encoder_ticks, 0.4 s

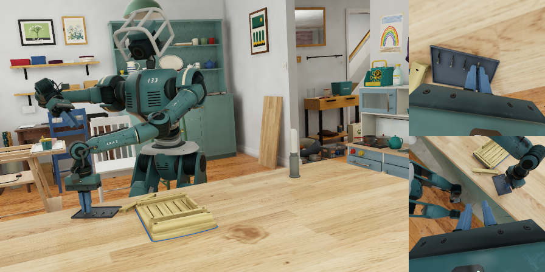R joints 87 71 -75 120 -59 71 -56, 375 -172 294, 0 64 -77, 97 17 15, 24. L joints 66 -3 -72 40 60 -83 -125, 572 17 24, 0 0 -100, 26 -97 0, 6. Torso joints 383. Base. Camera 1508 897 447, -90 -40 -16, -39 92 -8
3035,2859,1195,3417,1382,2850,1415,24,2799,2017,1231,2497,2735,1103,630,6,383,0,0,2048

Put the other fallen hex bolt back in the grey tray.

3035,2860,1195,3417,1382,2850,1414,24,2798,2015,1230,2493,2734,1106,628,0,383,0,0,2048
